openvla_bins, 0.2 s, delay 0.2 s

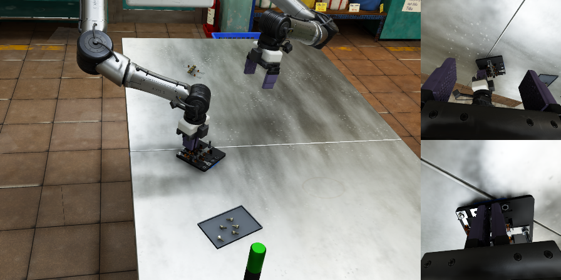R -66 11 1410, -17 76 63, 61 -42 67, 7. L 153 -199 1392, -22 83 51, 48 54 -69, 94. Base. Camera 867, 9 -81 -58

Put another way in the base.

128 125 126 128 128 128 23 128 128 128 128 128 128 255 128 128 128
